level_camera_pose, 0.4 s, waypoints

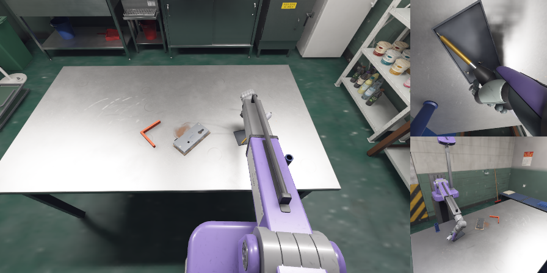R 334 854 613, 64 29 -71, -5 94 34, 0, tips 36 65 102, 19 31 74, 5 29 74, -8 26 69, -20 27 69. Base. Head 1 55. Camera 894, 0 82 57, 100 0 0
R583714403564529429495594534000t500500500i500500500m500500500r500500500l500500500 B500500500 E500500

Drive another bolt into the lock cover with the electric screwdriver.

R584713403564529429496594535000t498506496i501499491r500502482l503500481
